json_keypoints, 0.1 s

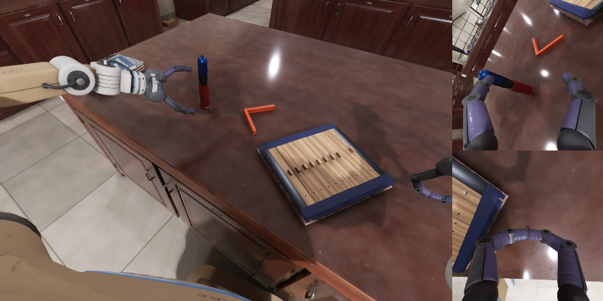R 516 -350 72, 0 1 -100, -22 -98 -1, 0, tips 0 -6 130, 0 5 130. L 574 358 167, 72 -54 -45, -67 -36 -64, 120, tips 0 69 146, 0 -68 147. Base. Head 23 50. Camera 98 31 544, 59 25 -77, 38 -92 0
{"right": {"points": [515.8, -350.9, 191.6, 518.0, -340.4, 71.7, 513.7, -360.0, 71.6], "thumb": [0.0, -6.3, 129.7], "index": [0.0, 5.3, 130.0]}, "left": {"points": [488.6, 422.4, 220.7, 527.4, 332.6, 122.1, 621.6, 383.2, 212.3], "thumb": [0.0, 68.5, 146.0], "index": [0.0, -68.0, 146.6]}, "base": [0.0, 0.0, 0.000], "head": [0.395, 0.874]}

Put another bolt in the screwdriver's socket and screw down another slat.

{"right": {"points": [516.0, -350.8, 191.6, 518.3, -340.4, 71.6, 514.0, -360.0, 71.5], "thumb": [0.0, -5.2, 129.6], "index": [0.0, -0.5, 126.0]}, "left": {"points": [478.2, 403.9, 195.4, 547.3, 307.1, 123.7, 616.9, 400.2, 201.0], "thumb": [0.0, 68.1, 145.9], "index": [0.0, -68.9, 146.7]}}
